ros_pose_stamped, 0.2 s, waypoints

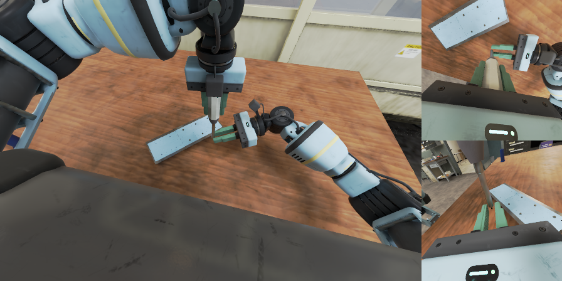R 455 55 851, -36 90 -24, 93 37 0, 15. L 452 65 983, 0 0 -100, 17 -99 0, 30. Base. Camera 196 15 1249, 51 12 -85, 22 -97 0
right_pose: {position: {x: 0.4553, y: 0.0549, z: 0.8511}, orientation: {x: -0.441, y: -0.651, z: -0.349, w: 0.510}}
right_gripper: {position: 0.0151}
left_pose: {position: {x: 0.4515, y: 0.0650, z: 0.9833}, orientation: {x: -0.996, y: -0.084, z: 0.002, w: 0.001}}
left_gripper: {position: 0.0296}
base: {forward: 0.0000, left: 0.0000, turn_left: 0.000}

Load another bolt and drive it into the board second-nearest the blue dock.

right_pose: {position: {x: 0.4551, y: 0.0544, z: 0.8495}, orientation: {x: -0.441, y: -0.650, z: -0.348, w: 0.511}}
left_pose: {position: {x: 0.4515, y: 0.0651, z: 0.9843}, orientation: {x: -0.996, y: -0.085, z: 0.002, w: 0.001}}
left_gripper: {position: 0.0145}
base: {forward: 0.0001, left: 0.0001, turn_left: 0.000}
